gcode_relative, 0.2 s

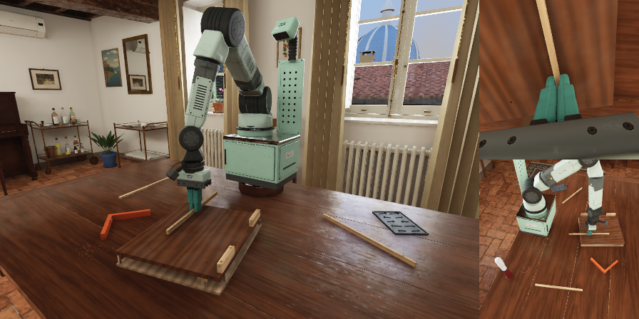R 386 -14 61, 0 1 -100, 24 -97 -1, 5. Camera 928 534 406, -80 -55 -24, -57 82 -1

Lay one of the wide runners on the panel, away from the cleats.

G91 G1 X26.5 Y7.2 Z2.7 A0.0 B0.0 C0.0 S0.4
